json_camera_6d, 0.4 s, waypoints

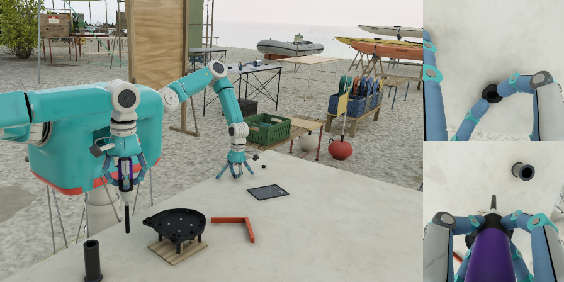R -210 100 890, -3 95 31, -26 -31 92, 28, tips 0 -22 120, 20 0 119, 0 19 119, -21 0 120. L 106 157 1626, -5 95 32, 39 31 -87, 18, tips 0 15 111, 87 0 116, 0 -17 112, -87 0 116. Base. Camera 675, 5 -95 -32
{"right": {"position": [-0.210, 0.100, 0.890], "rotation": [-0.965, 0.054, -0.257, -0.261, -0.306, 0.915], "gripper": 0.028, "thumb": [0.000, -0.022, 0.120], "index": [0.020, 0.000, 0.119], "middle": [0.000, 0.019, 0.119], "ring": [-0.021, 0.000, 0.120]}, "left": {"position": [0.106, 0.157, 1.626], "rotation": [0.920, -0.084, 0.382, 0.388, 0.310, -0.868], "gripper": 0.018, "thumb": [0.000, 0.015, 0.111], "index": [0.087, 0.000, 0.116], "middle": [0.000, -0.017, 0.112], "ring": [-0.087, 0.000, 0.116]}, "base": [0.000, 0.000, 0.000]}

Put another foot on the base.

{"right": {"position": [-0.211, 0.099, 0.890], "rotation": [-0.965, 0.054, -0.257, -0.261, -0.305, 0.916], "gripper": 0.013, "thumb": [-0.001, 0.003, 0.104], "index": [-0.013, -0.002, 0.094], "middle": [-0.004, -0.012, 0.097], "ring": [0.015, -0.002, 0.093]}, "left": {"position": [0.106, 0.073, 1.581], "rotation": [0.923, -0.083, 0.376, 0.382, 0.315, -0.869], "gripper": 0.003, "thumb": [0.000, 0.012, 0.109], "index": [0.089, 0.000, 0.115], "middle": [0.000, -0.012, 0.110], "ring": [-0.089, 0.000, 0.115]}, "base": [0.000, 0.000, 0.000]}
